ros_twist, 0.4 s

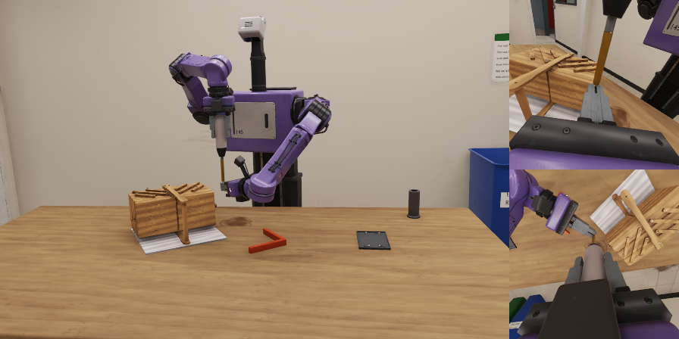R 509 52 1112, 0 0 -100, 26 -97 0, 35. L 514 60 938, -50 -85 -16, -87 50 0, 2. Base. Camera 1859 765 1324, -89 -39 -21, -40 92 -4

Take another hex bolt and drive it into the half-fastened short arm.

right_twist: {linear: {x: 0.001, y: 0.000, z: -0.013}, angular: {x: 0.00, y: 0.00, z: 0.00}}
right_gripper: {position: 0.001}
left_twist: {linear: {x: 0.000, y: 0.000, z: 0.000}, angular: {x: 0.00, y: 0.00, z: 0.00}}
left_gripper: {position: 0.000}
cmd_vel: {linear: {x: 0.000, y: 0.000}, angular: {z: 0.000}}
